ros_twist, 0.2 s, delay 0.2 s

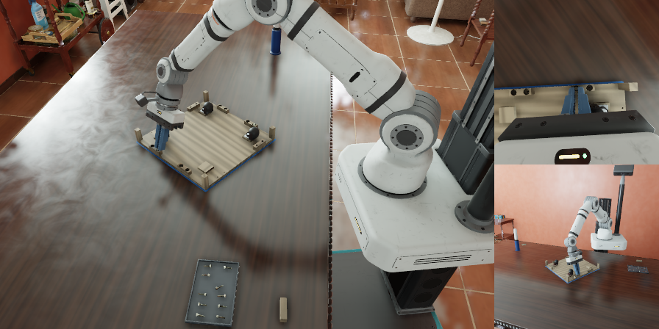R 652 -254 35, 27 26 -93, 69 -72 0, 5. Base. Camera 486 645 776, -7 -73 -68, -99 10 0

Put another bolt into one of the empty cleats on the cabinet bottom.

twist: {linear: {x: 0.000, y: 0.000, z: 0.000}, angular: {x: 0.00, y: 0.00, z: 0.00}}
gripper: {position: 0.020}
cmd_vel: {linear: {x: 0.000, y: 0.000}, angular: {z: 0.00}}
